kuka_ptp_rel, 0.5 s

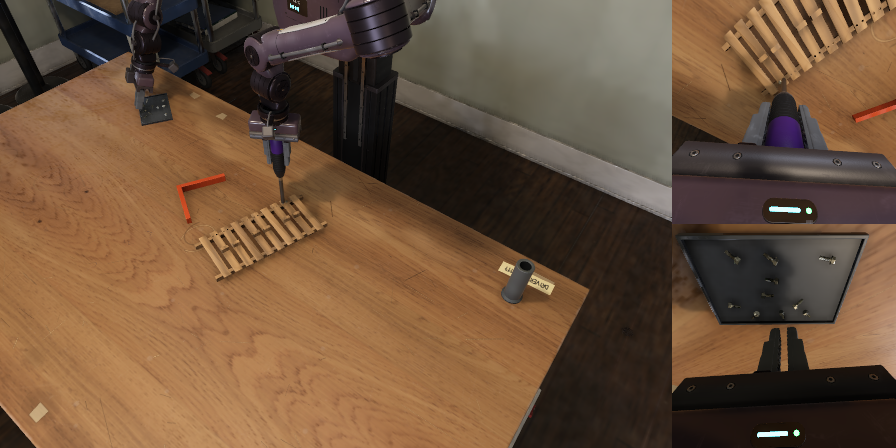R joints 32 99 -87 102 -18 -14 118, 315 -565 38, 31 -19 -93, 47 88 -2, 7. L joints 107 22 -120 122 -62 2 36, 350 67 172, 0 0 -100, 51 -86 0, 31. Torso joints 772. Base. Camera 994 727 964, -53 -40 -75, -61 79 1

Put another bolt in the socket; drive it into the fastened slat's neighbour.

R: PTP_REL {A1 -2.60, A2 -2.45, A3 -4.08, A4 -0.52, A5 11.45, A6 -5.19, A7 0.64}
R: GRIP(8.6)
L: PTP_REL {A1 -0.34, A2 -0.28, A3 -0.53, A4 -0.42, A5 0.49, A6 -0.37, A7 -0.23}
L: GRIP(0.0)
SET_torso({t1 2.2})
